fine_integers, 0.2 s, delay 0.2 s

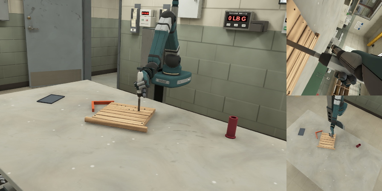R 194 -626 154, -37 -86 -35, 90 -43 11, 0, tips 65 96 79, 21 32 68, 4 34 61. Base. Camera 977 -1580 501, -57 77 -29, 79 60 6
19385,-62631,15412,18543,10744,-11882,0,6465,9585,7853,2145,3190,6797,427,3369,6079,0,0,0

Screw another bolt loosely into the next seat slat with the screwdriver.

19412,-62512,16180,18501,10758,-11927,0,6422,9544,7947,2211,3398,6300,488,3840,5433,-3,0,0
